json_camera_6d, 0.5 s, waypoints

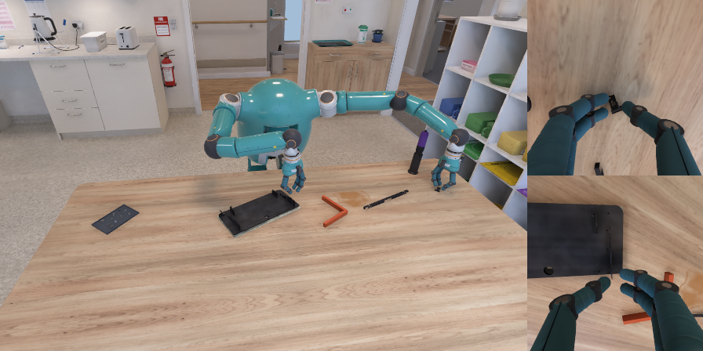R 118 54 1246, 8 78 62, 80 -42 43, 12, tips 0 -15 145, 12 14 146, -12 14 147. L 791 42 1391, 0 84 55, 30 52 -80, 18, tips 0 18 145, 12 -17 146, -12 -17 146. Base. Camera 1586, 0 -84 -55
{"right": {"position": [0.118, 0.054, 1.246], "rotation": [-0.595, -0.459, 0.660, 0.800, -0.418, 0.430], "gripper": 0.012, "thumb": [0.000, -0.015, 0.145], "index": [0.012, 0.014, 0.146], "middle": [-0.012, 0.014, 0.147]}, "left": {"position": [0.791, 0.042, 1.391], "rotation": [0.955, -0.161, 0.251, 0.298, 0.522, -0.799], "gripper": 0.018, "thumb": [0.000, 0.018, 0.145], "index": [0.012, -0.017, 0.146], "middle": [-0.012, -0.017, 0.146]}, "base": [0.000, 0.000, 0.000]}

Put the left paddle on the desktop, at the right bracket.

{"right": {"position": [0.118, 0.054, 1.246], "rotation": [-0.595, -0.459, 0.660, 0.800, -0.418, 0.430], "gripper": 0.012, "thumb": [0.000, -0.014, 0.145], "index": [0.012, 0.015, 0.146], "middle": [-0.012, 0.014, 0.147]}, "left": {"position": [0.790, 0.052, 1.397], "rotation": [0.955, -0.161, 0.250, 0.298, 0.522, -0.799], "gripper": 0.018, "thumb": [0.000, 0.018, 0.145], "index": [0.012, -0.017, 0.147], "middle": [-0.012, -0.017, 0.146]}, "base": [0.000, 0.000, 0.000]}
